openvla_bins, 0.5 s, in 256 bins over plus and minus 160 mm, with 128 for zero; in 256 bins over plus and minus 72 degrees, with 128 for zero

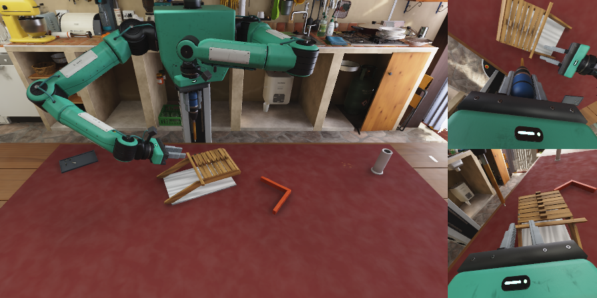R -172 15 936, 79 8 60, 47 55 -69, 30. L -117 -161 897, -2 80 59, -85 30 -43, 36. Base. Camera 700, 1 -80 -60

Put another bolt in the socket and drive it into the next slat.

200 132 125 116 120 149 69 148 150 133 128 128 128 0 128 128 128
